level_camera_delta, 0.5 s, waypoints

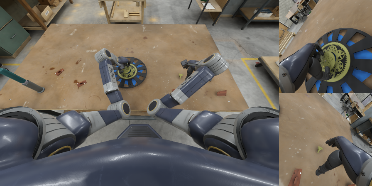R 301 488 377, -1 100 0, 17 0 98, 96, tips 15 -12 123, 21 106 124, 4 106 125, -13 107 122, -28 104 102. L -110 568 480, 1 100 1, -61 2 -79, 28, tips 16 -18 107, 16 -77 108, 6 -44 66, -10 -41 59, -21 -41 53. Base. Head 0 64. Camera 1350, 0 90 44, 100 0 0

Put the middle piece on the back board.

R500500500 L505502501500500500485t500496499i500505498m500500500r500501500l500500500 B500500500
